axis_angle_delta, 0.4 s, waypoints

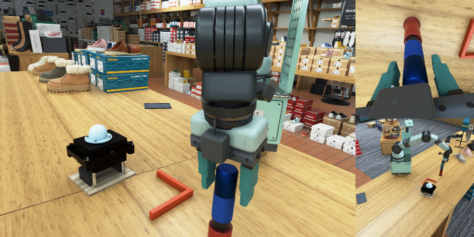R 61 527 167, -8 -18 -98, 90 -44 0, 56. Camera 81 870 389, 17 -93 -32, -98 -19 4

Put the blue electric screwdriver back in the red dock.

position: 0.0 0.0 4.1
